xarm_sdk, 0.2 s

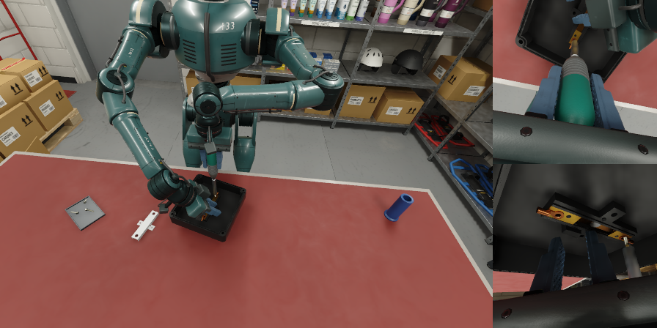R 501 66 60, -26 53 -81, -86 -51 -6, 25. L 442 57 204, 0 1 -100, 0 -100 -1, 30. Base. Camera 900 166 677, -70 -2 -71, -7 100 5
right.set_servo_cartesian([501.2, 66.1, 60.1, -175.7, 35.6, -56.7])
right.set_gripper_position(193)
left.set_servo_cartesian([442.5, 56.7, 204.4, -179.6, -0.1, -0.2])
left.set_gripper_position(232)
base.move(0.0, 0.0, 0.0)

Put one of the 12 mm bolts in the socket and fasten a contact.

right.set_servo_cartesian([500.4, 65.7, 49.1, -175.5, 35.0, -56.6])
right.set_gripper_position(192)
left.set_servo_cartesian([443.8, 58.5, 203.9, -179.8, 0.0, -0.2])
left.set_gripper_position(3)
base.move(0.0, 0.1, 0.0)
